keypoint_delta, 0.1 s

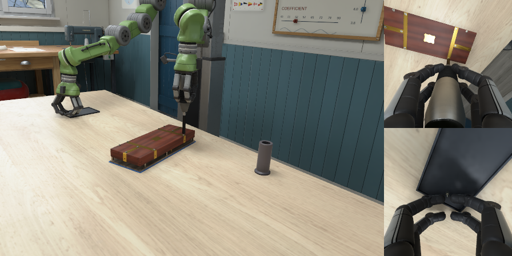R -532 418 1337, -9 99 -10, 98 7 -18, 8, tips 18 -12 130, 18 12 131, -18 12 131, -18 -12 131. L -12 247 1037, -1 100 -1, 31 1 95, 11, tips 19 13 144, 18 -14 145, -18 -12 143, -18 12 144. Base. Camera 423, 1 32 95, 100 -5 0

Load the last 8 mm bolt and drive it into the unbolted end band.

R500500501504501499495500501t500500500i500499500m500499500r500501500 L500499500497499490503499511t497483492i508526486m508522489r508476486 B500500500
